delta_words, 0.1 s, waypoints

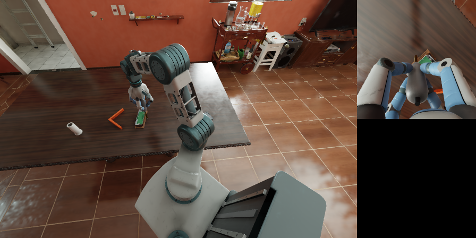R -219 601 562, 0 100 0, -100 0 1, 27, tips 0 -24 156, 24 0 157, 0 22 157, -23 0 157. Base. Head -48 53. Camera 796, 0 80 60, 100 0 0

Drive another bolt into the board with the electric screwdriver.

R left 25 near 3 tipaway 1 ccw 14 tipleft 2 close 14t499522488i461511473m495460471r541510470 B500500500 E505499
